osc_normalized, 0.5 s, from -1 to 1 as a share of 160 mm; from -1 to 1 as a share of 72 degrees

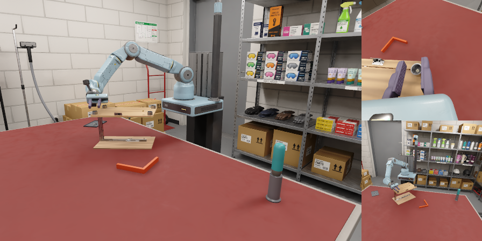R 769 81 217, 47 81 -35, 87 -50 0, 30. Base. Camera 1219 1221 450, -66 -71 -26, -73 68 1

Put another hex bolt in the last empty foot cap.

[-0.118, -0.322, 0.159, -0.038, 0.142, -0.011, 0.26, 0.000, 0.000, 0.000]
